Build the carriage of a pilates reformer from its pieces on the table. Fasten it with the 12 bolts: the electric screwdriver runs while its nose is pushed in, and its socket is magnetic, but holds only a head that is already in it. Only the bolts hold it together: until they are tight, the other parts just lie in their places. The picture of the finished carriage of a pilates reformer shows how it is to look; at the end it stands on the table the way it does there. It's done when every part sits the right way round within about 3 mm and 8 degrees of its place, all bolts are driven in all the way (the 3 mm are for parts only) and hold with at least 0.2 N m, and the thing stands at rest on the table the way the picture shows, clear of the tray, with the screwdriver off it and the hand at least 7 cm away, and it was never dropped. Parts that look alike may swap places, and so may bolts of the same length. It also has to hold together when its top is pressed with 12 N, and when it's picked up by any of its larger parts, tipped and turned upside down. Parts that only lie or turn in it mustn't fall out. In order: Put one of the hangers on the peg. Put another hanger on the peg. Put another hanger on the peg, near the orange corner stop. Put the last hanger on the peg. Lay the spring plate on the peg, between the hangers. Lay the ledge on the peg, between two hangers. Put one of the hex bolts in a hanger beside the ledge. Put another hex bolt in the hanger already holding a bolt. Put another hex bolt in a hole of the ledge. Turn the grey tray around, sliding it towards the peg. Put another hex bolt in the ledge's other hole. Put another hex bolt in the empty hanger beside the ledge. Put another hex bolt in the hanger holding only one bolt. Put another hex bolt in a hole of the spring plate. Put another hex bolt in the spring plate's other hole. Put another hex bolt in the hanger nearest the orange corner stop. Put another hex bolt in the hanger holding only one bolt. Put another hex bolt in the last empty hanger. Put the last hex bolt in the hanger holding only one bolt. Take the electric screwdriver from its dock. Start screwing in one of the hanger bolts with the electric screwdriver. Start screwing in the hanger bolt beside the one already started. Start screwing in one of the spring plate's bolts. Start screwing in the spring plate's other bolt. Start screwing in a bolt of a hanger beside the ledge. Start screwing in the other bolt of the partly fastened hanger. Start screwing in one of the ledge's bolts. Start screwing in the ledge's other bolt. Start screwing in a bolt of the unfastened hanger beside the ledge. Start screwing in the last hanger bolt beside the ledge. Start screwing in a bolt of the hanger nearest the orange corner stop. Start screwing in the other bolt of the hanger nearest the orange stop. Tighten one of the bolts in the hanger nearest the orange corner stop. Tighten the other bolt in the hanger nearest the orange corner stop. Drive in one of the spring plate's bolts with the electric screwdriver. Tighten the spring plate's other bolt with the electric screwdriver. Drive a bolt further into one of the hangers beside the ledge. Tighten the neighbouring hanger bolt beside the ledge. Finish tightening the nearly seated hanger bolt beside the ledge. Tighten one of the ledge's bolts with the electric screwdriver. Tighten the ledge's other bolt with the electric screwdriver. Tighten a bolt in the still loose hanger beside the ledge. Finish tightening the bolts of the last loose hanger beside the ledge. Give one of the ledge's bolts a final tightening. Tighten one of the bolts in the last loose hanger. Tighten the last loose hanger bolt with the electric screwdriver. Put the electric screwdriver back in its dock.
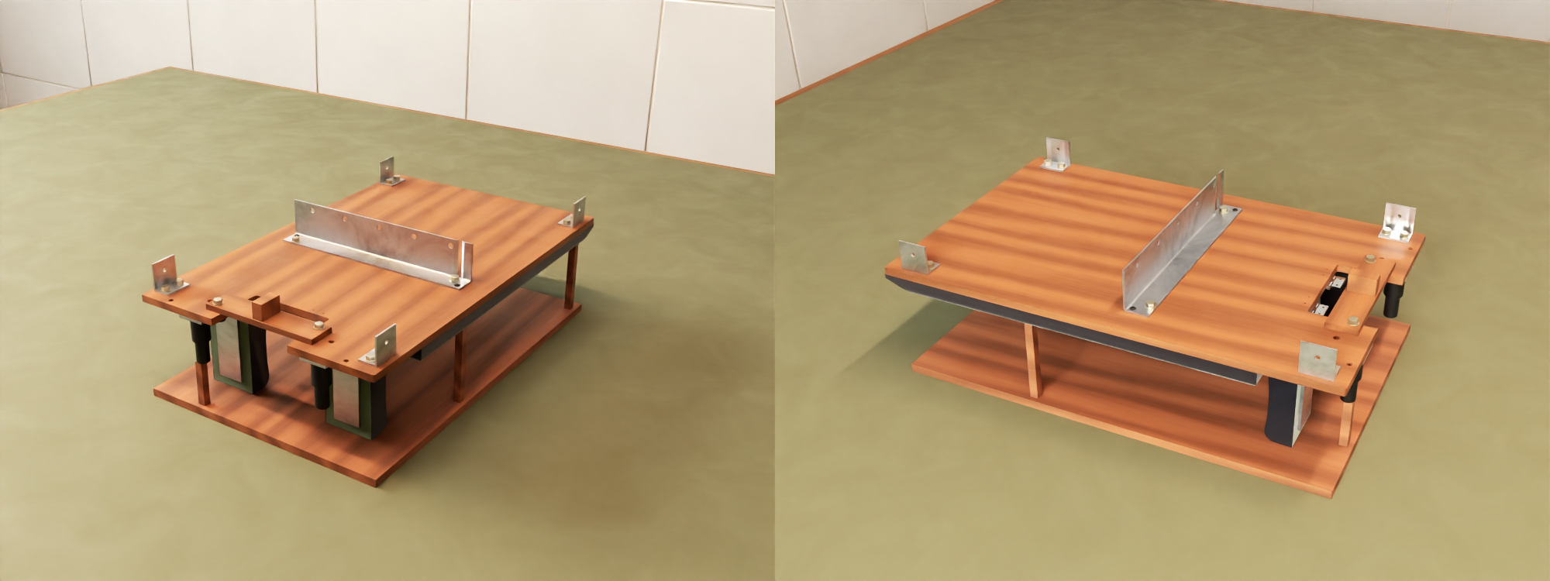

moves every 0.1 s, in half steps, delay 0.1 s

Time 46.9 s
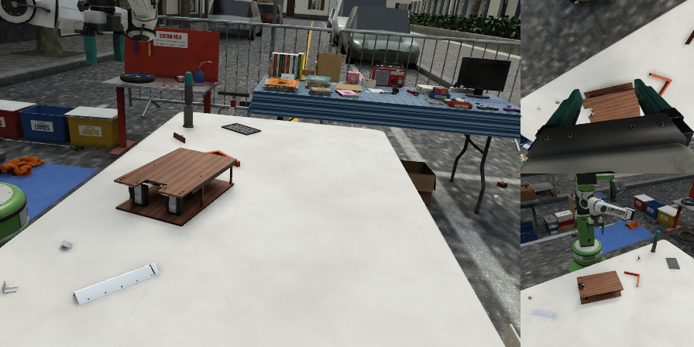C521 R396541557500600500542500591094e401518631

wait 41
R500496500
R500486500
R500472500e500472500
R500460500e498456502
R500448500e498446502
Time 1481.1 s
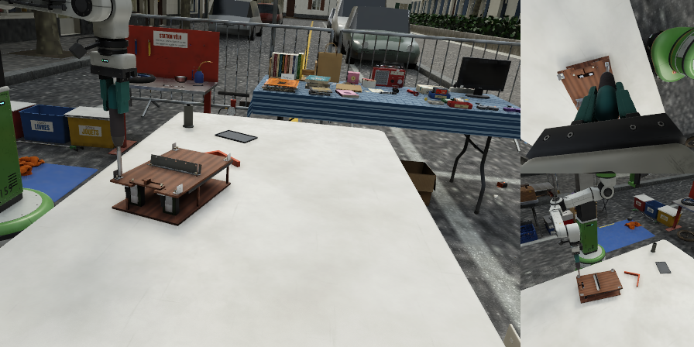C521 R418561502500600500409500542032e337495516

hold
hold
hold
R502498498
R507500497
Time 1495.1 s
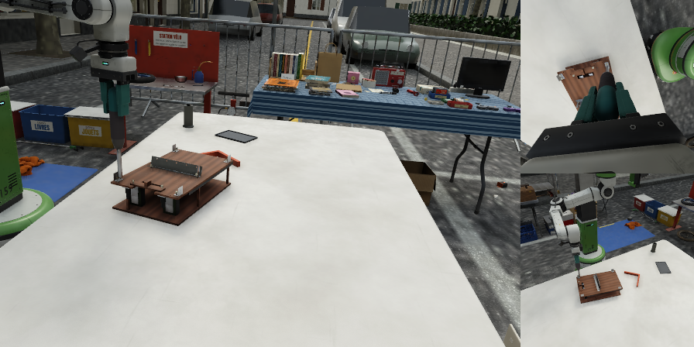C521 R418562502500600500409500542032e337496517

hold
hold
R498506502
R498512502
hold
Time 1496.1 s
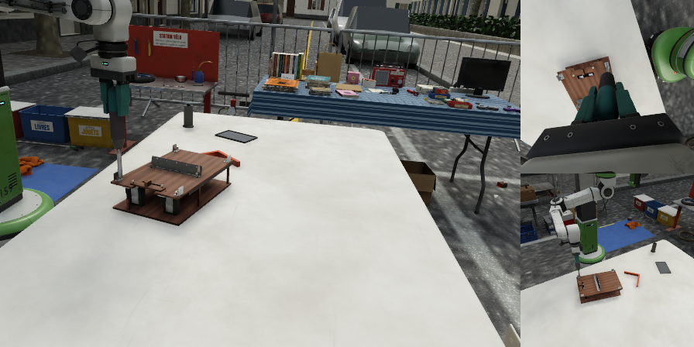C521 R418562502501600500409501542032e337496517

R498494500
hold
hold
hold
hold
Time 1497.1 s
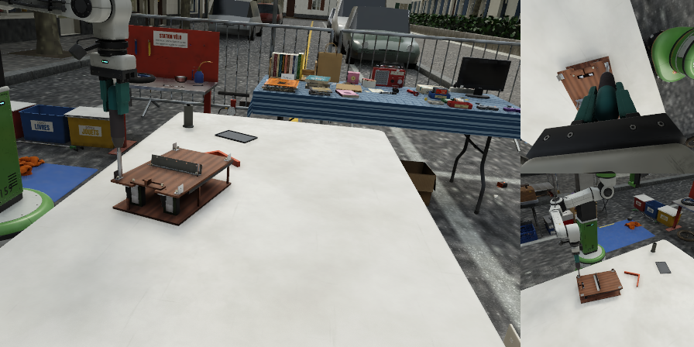C521 R418561502501600500409500542032e337495516

hold
hold
hold
hold
hold
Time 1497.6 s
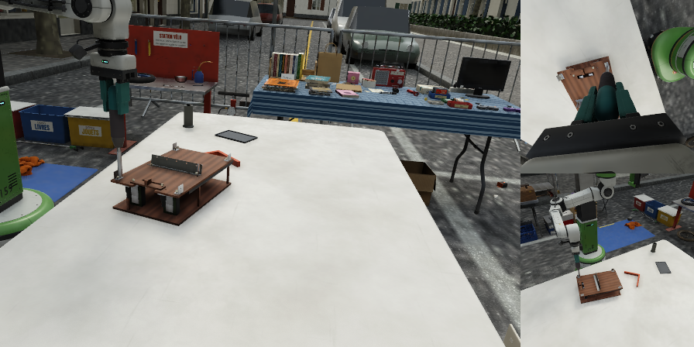C521 R418561502500600500409500542032e337495516

hold
hold
hold
hold
hold
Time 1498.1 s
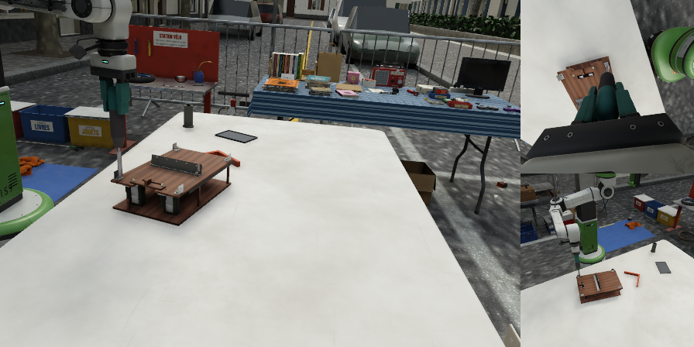C521 R418561502500600500409500542032e337495516

hold
hold
hold
hold
hold
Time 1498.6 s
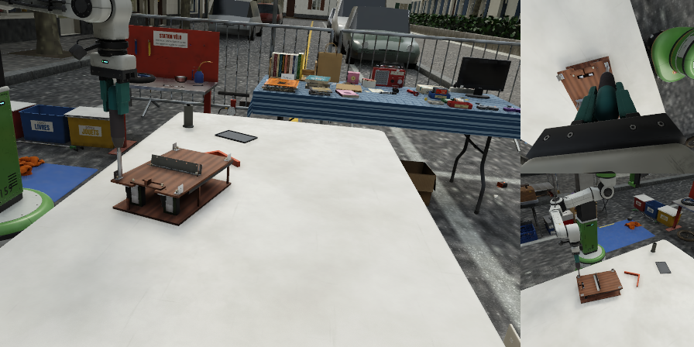C521 R418561502500600500409500542032e337495516

hold
hold
hold
hold
hold
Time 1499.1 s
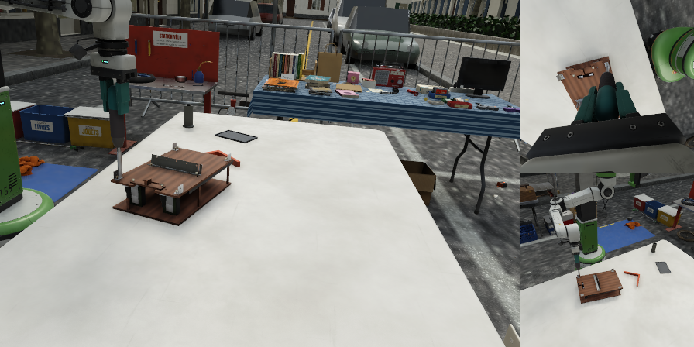C521 R418561502500600500409500542032e337495516

hold
hold
hold
hold
hold
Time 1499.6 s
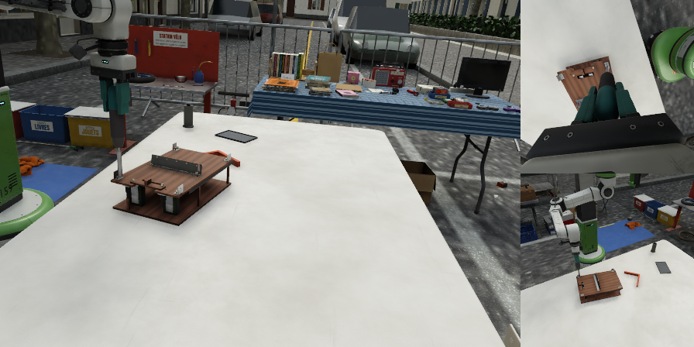C521 R418561502500600500409500542032e337495516

hold
hold
hold
R498498500
R500494502
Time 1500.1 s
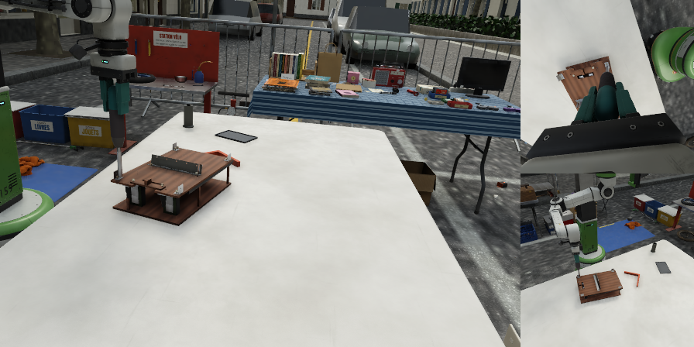C521 R418561502500600500409500542032e337495516

R500488500
R500480500
R500474498
R502476498
R502482498
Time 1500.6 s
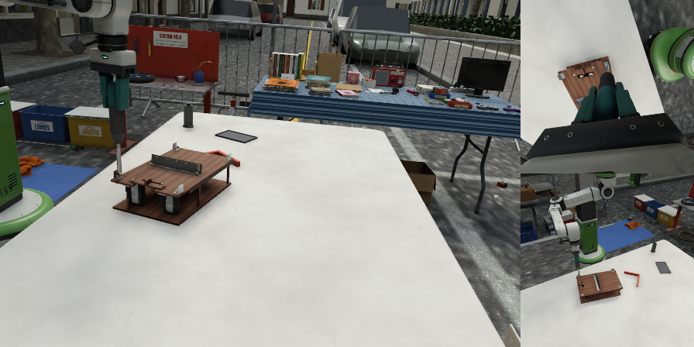C521 R418558502500600500409500542032e337493516

R498486500
R496492499
R496496499
hold
hold
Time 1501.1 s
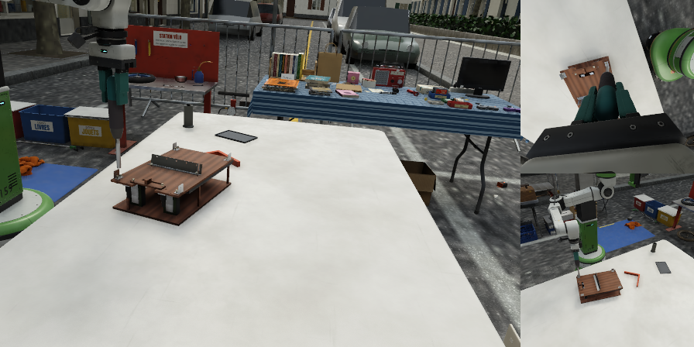C521 R418556502500600500409500542032e337492516

hold
hold
hold
hold
hold
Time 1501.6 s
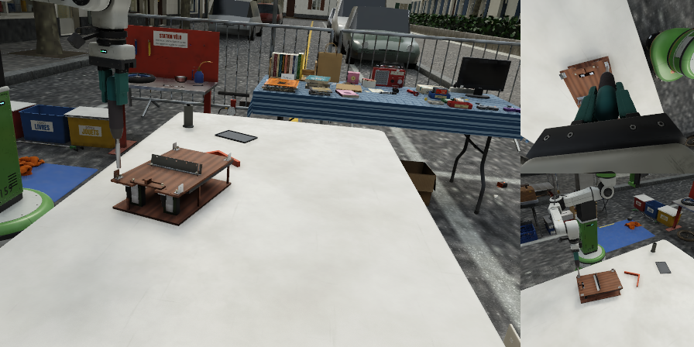C521 R418556502500600500409500542032e337492516

hold
hold
hold
hold
hold
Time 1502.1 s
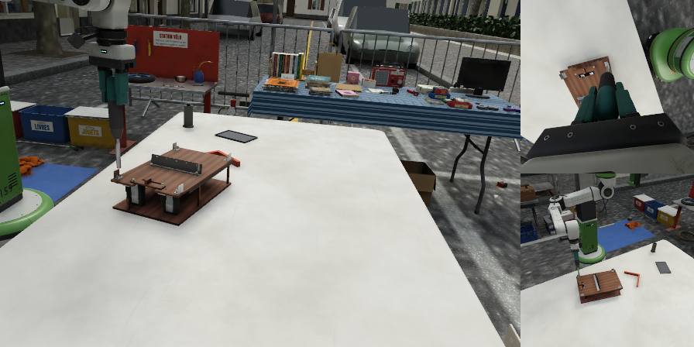C521 R418556502500600500409500542032e337492516

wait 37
R499498496
R498498487
R498502486
R499510492
R498514500
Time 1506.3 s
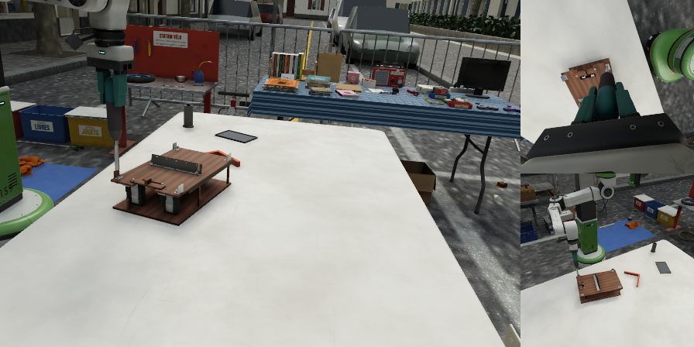C521 R418556499500600500409500542032e337492516

R496514501
R496512501
R498506502
R500502500
R500502500
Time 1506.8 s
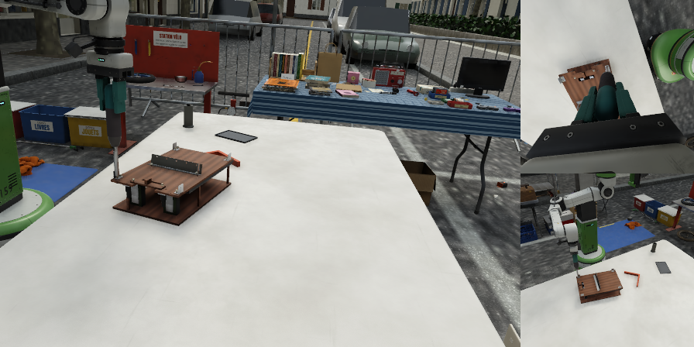C521 R417560500500600500409500542032e337494516

R500502500502500500500
R502502500
hold
hold
hold
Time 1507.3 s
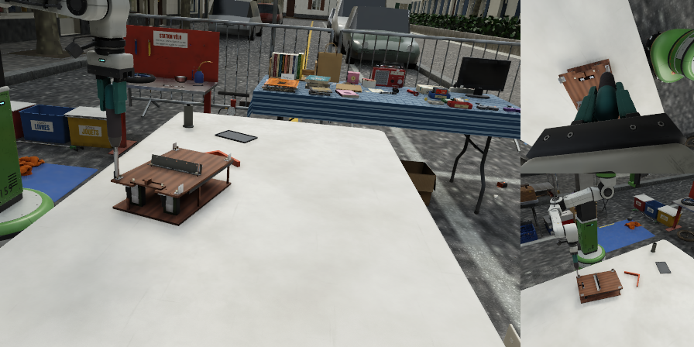C521 R418560499500600500409500542032e337494516

hold
R500500500
hold
hold
hold
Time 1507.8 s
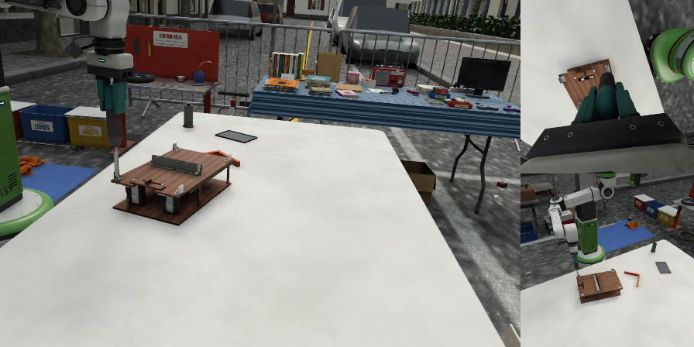C521 R418560499500600501409500542032e337494516

hold
hold
R500500500500482498500
R500500498500446498500
R501500496500418500500
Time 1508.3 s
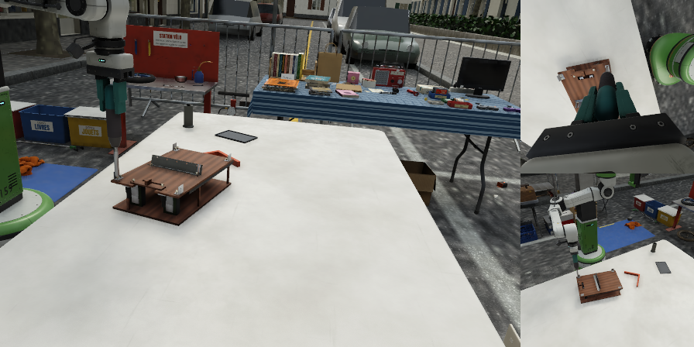C521 R417560499500600501405500532032e337494516

R502500498500408500500
R502498502500442500500
R500498502500516500500
R498500502500572500500e493518505
R496500501500592500500
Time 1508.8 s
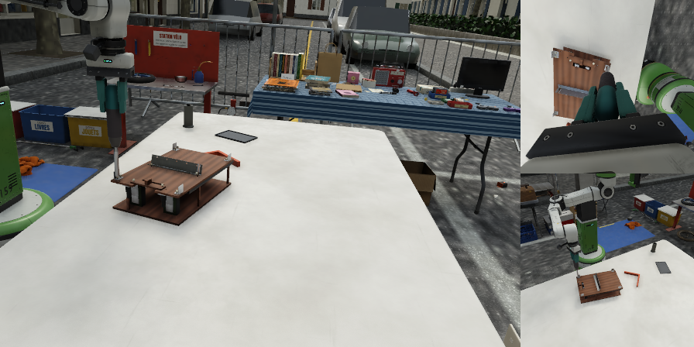C521 R418560499500600501400500500032e338491516

R498498502500576500500
R498496500500538500500
R498494498500528500500
R500494498500556500500
R502498498500564500500
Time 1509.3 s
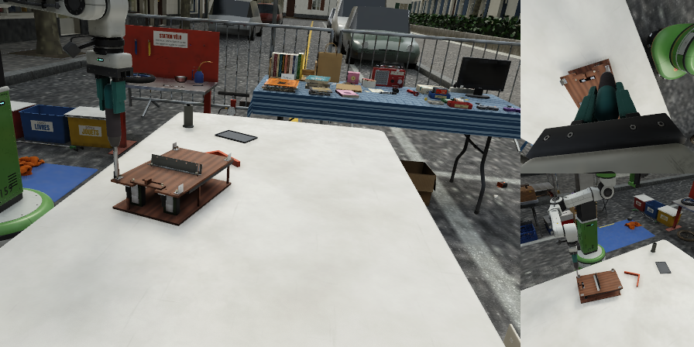C521 R417560499500600501415500552032e337494516

R502502500500536500500
R502502502500492500500
R499500504500446500500
R499500504500436500500
R498496502500462500500
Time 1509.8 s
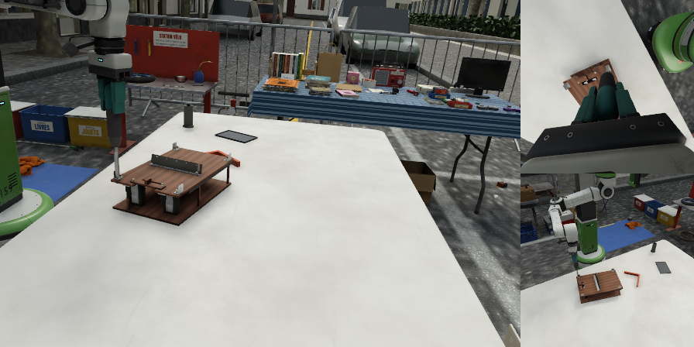C521 R417560499500600500414500551032e337494516

R498492500502506500500
R498494500502554500500
R500498498500566500500
R500502500500538500500
R500502500500492500500
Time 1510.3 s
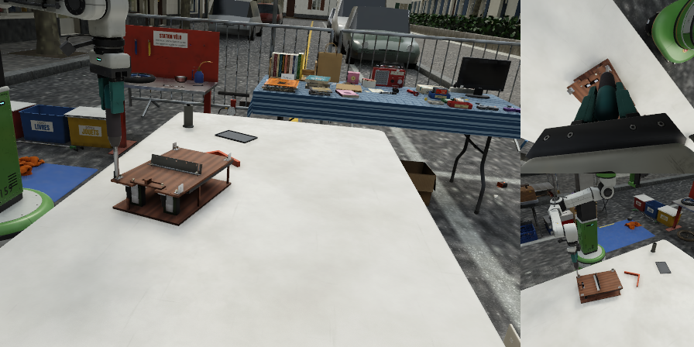C521 R417560499500600501426500567032e337495516

R500502500500446500500e500502500
R500502500500436500500
R500500502500462500500
hold
hold
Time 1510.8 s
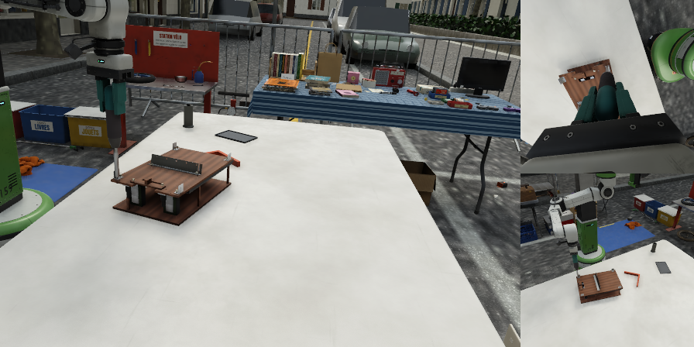C521 R417561499500600500409500542032e337495516

hold
hold
hold
hold
R500498500
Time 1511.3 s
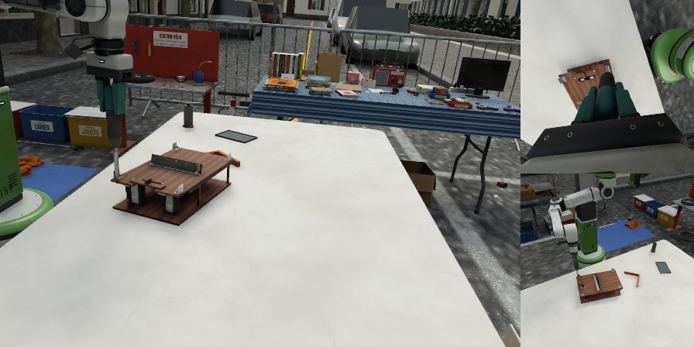C521 R417561499500600500409500542032e337495516

hold
hold
hold
hold
hold
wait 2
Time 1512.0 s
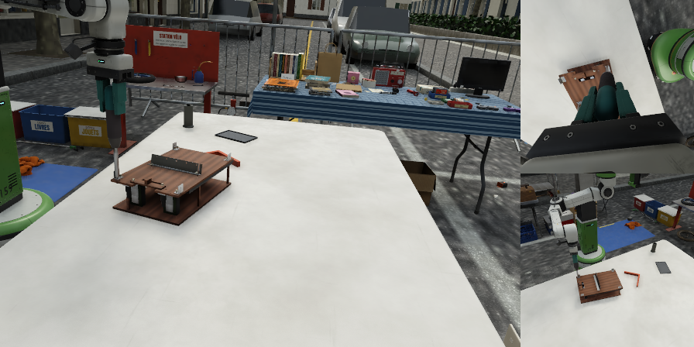C521 R417561499500600500409500542032e337495516

hold
R500500500
hold
hold
hold
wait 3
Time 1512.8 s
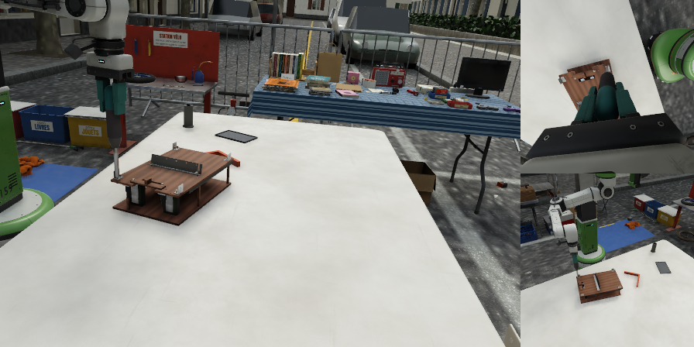C521 R417561499500600501409500542032e337495516

hold
hold
hold
hold
hold
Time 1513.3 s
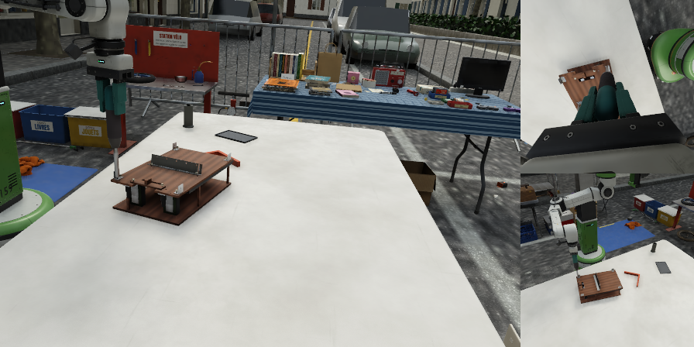C521 R417561499500600501409500542032e337495516

hold
R500500498
R502500500
hold
R502500502
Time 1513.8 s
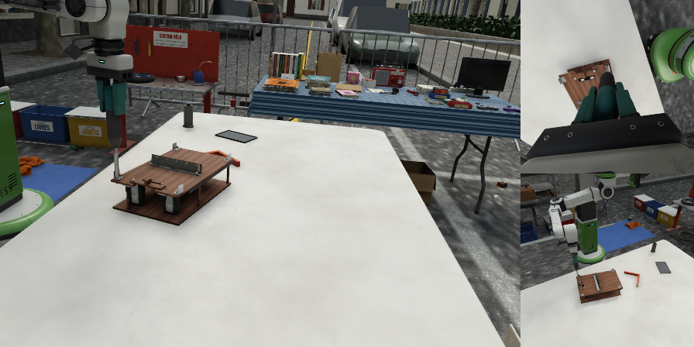C521 R418561499500600501409500542032e337495516

hold
R500500502
hold
R498500502
hold
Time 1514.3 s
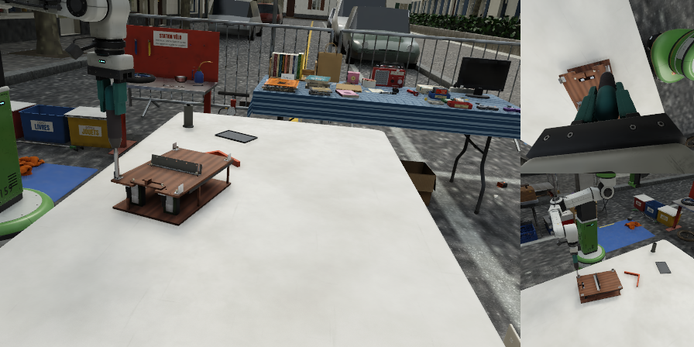C521 R418561499500600500409500542032e337495516

hold
hold
hold
hold
hold
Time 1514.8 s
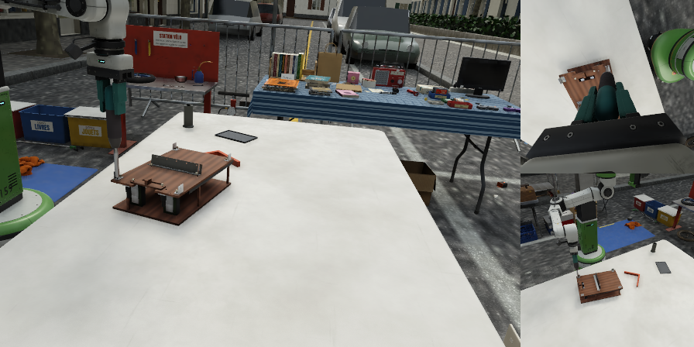C521 R417561499500600500409500542032e337495516

hold
hold
hold
hold
R502500500
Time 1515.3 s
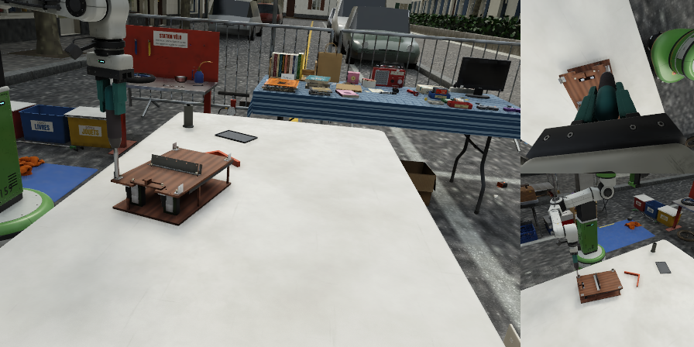C521 R417561499500600500409500542032e337495516

R504500499
hold
R502500498
hold
hold
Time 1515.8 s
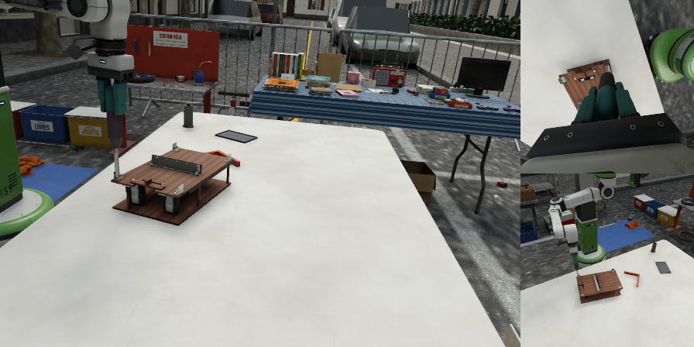C521 R418561499499600501409499542032e338495516

hold
hold
hold
hold
R498500500
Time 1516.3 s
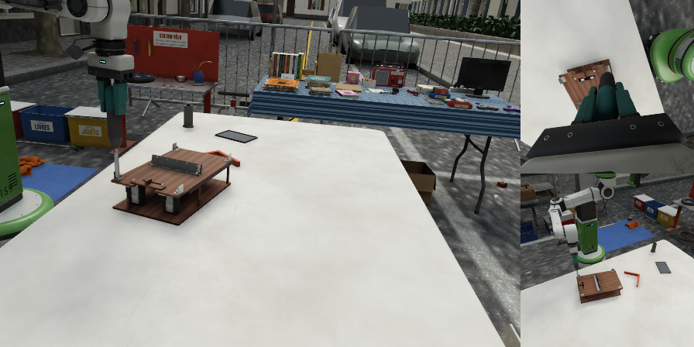C521 R418561499499600501409499542032e338495516

R496502499
R496508499
R498512502
hold
hold
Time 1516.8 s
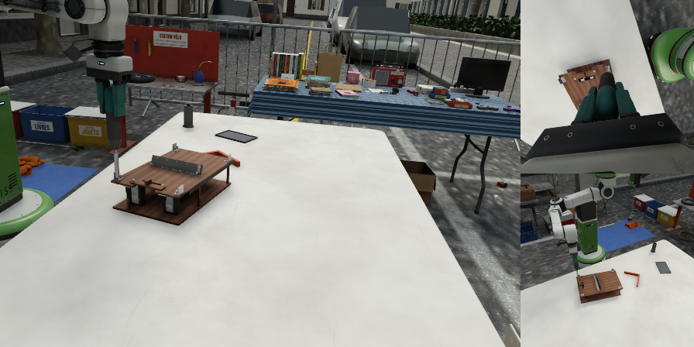C521 R417562499500600501409500542032e337495517

hold
R500502500
R500496500
R498492500
R498496500
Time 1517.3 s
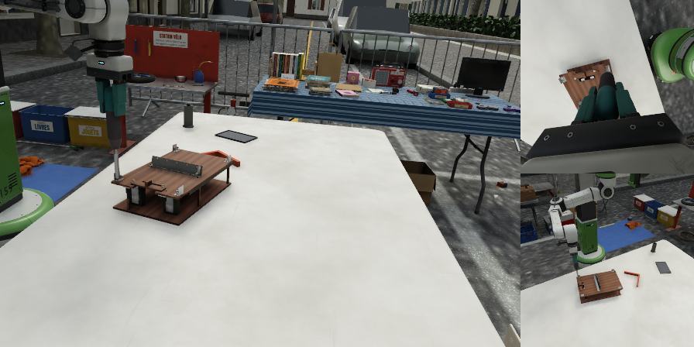C521 R417561499500600501409500542032e337495516

R498500500
R500506500
R500510500
hold
hold
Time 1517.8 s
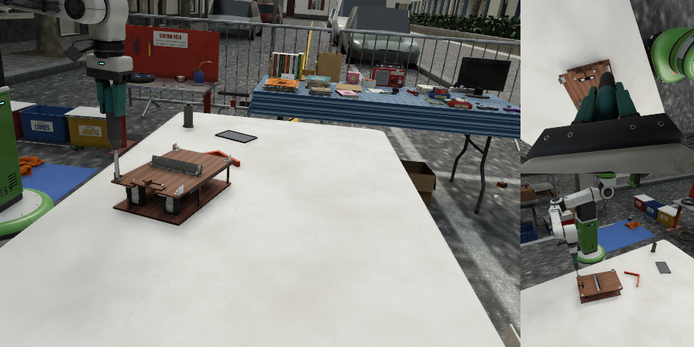C521 R417562499501600501409500542032e337495517

hold
hold
R500496500
R500494500
hold
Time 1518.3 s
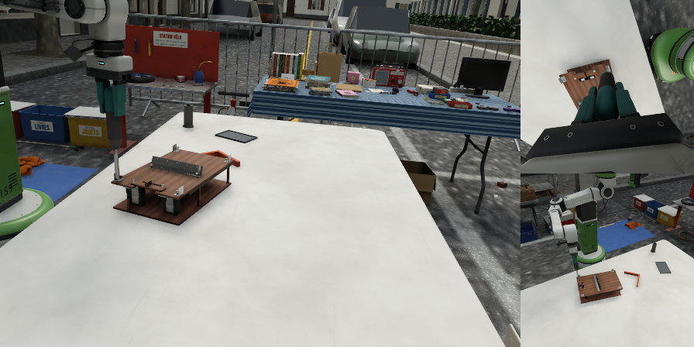C521 R417562499501600501409500542032e337495517

R500500500
R500506500
R500512500
hold
hold
